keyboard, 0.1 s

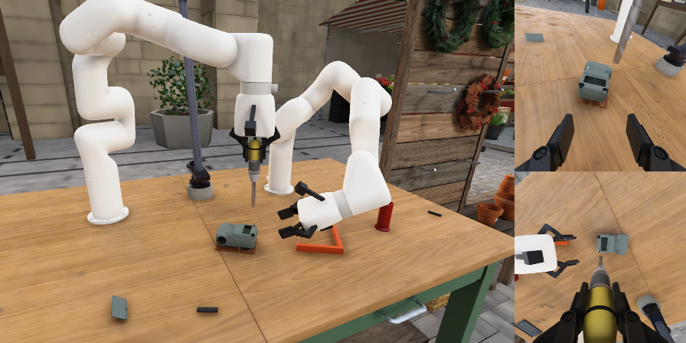R -2 200 722, 0 100 1, -99 0 10, 31. L 91 400 706, -89 44 11, 3 -20 98, 70. Camera 480, 1 33 94, 100 -3 0

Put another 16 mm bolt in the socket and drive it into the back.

R> x31 L> d21 r6 w9 i5 q3 l3 x6
